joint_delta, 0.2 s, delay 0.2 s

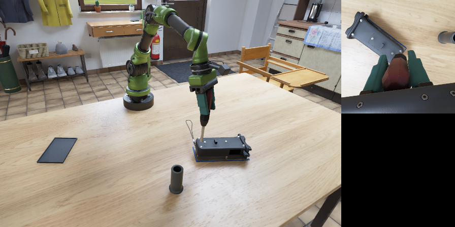R joints 31 28 -17 75 -5 74 131, 408 -345 231, 27 -11 -96, -38 -92 0, 34. Camera 453 -982 584, -22 83 -52, 96 28 3

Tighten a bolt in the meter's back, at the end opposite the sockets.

R475533516441479514555466
